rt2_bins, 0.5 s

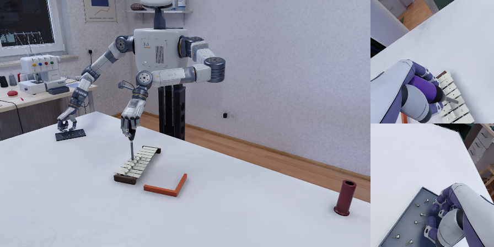R 501 -349 16, 18 26 -95, 82 -57 0, 0, tips 17 36 106, 19 58 108, 6 44 74, -10 41 66, -21 39 59. L 651 147 166, -1 -1 -100, -100 0 1, 27, tips 15 -23 124, 23 -65 125, 7 -65 125, -10 -44 56, -22 -42 51. Base. Camera 1510 714 617, -87 -33 -38, -36 93 1

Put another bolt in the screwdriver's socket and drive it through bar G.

0 128 128 128 128 128 128 253 128 128 128 128 128 128 128 128 128 128 128 128 128 128 128 128 128 130 128 128 128 222 128 128 128 128 128 128 128 128 128 128 128 128 128 128 128 128 128 128
